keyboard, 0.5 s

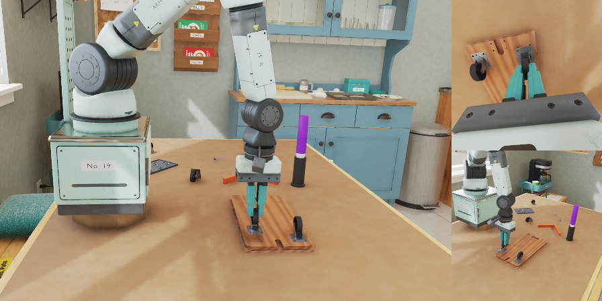R 83 371 871, -1 100 -1, -99 -1 -10, 11. Camera 453, 1 26 97, 100 -4 0

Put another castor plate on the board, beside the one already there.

> d1 f13 x11
